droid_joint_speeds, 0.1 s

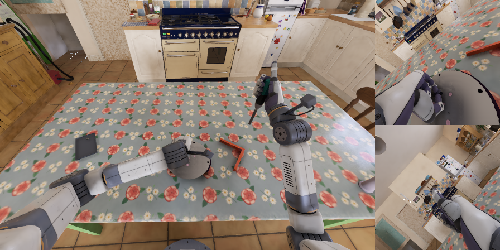R joints 12 19 2 122 27 -31 86, 600 -223 1131, 65 75 13, 73 -66 17, 0, tips 68 94 79, 22 40 70, 5 35 66, -11 33 64, -27 36 66. L joints 41 23 -69 115 8 -87 70, 485 1 827, 9 -7 -99, -99 8 -9, 0, tips 19 -38 106, 19 -57 107, 7 -45 63, -10 -43 56, -22 -42 51. Torso joints 679. Base. Camera 130 0 1391, 68 0 -73, 0 -100 0

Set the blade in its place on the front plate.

[0.00, 0.00, 0.00, 0.00, 0.00, 0.00, 0.00, 1.00, 0.000, 0.000, 0.000, 0.000, 0.000, 0.000, 0.000, 0.000, 0.000, 0.000, 0.000, 0.000, 0.000, 0.000, 0.000, 0.04, 0.00, 0.01, -0.08, 0.18, 0.07, -0.14, 1.00, 0.000, 0.000, 0.000, 0.000, 0.000, 0.000, 0.000, 0.000, 0.000, 0.000, 0.000, 0.000, 0.000, 0.000, 0.000, 0.000, 0.000, 0.000, 0.00]
